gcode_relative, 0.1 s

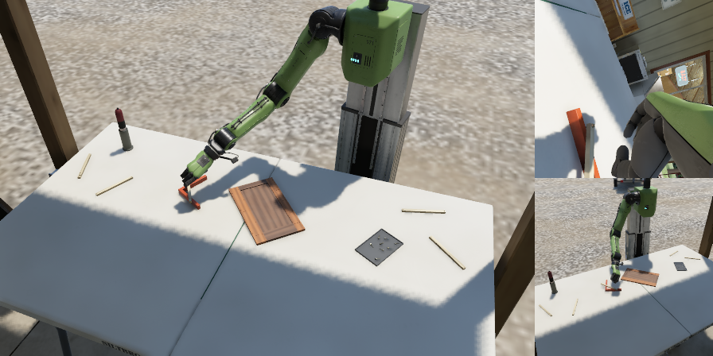R 566 -457 81, 28 -54 -80, 96 18 21, 6, tips 18 32 106, 18 62 108, 6 43 74, -10 40 66. Base. Camera 1473 496 1197, -64 -42 -65, -54 84 -1

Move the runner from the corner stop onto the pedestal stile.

G91 G1 X-2.3 Y-2.1 Z-0.4 A2.7 B0.3 C-2.9 S6.1
